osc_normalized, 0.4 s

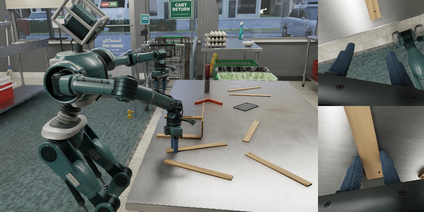R 497 -116 12, 0 0 -100, 36 -93 0, 30. L 372 335 171, 1 0 -100, -51 -86 0, 55. Base. Camera 622 -1338 631, -15 94 -32, 99 15 -2

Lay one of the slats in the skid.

[-0.056, -0.104, 0.243, -0.003, -0.001, 0.036, 1.00, 0.000, 0.000, 0.000, 0.000, 0.000, 0.000, -0.01, 0.000, 0.000, 0.000]
